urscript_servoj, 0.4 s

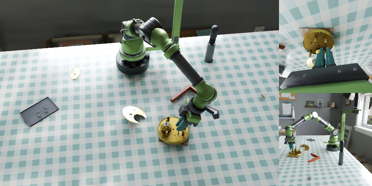R joints -9 48 28 74 -67 93 111, 467 149 842, -2 -36 -93, 100 -8 1, 9. Camera 1229 -98 1974, -64 7 -76, 11 99 0
servoj([-0.1608, 0.8450, 0.4856, 1.2933, -1.1618, 1.6287, 1.9437])
rq_move(230)

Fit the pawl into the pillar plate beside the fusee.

servoj([-0.1705, 0.8389, 0.4817, 1.2771, -1.1620, 1.6524, 1.9262])
rq_move(229)
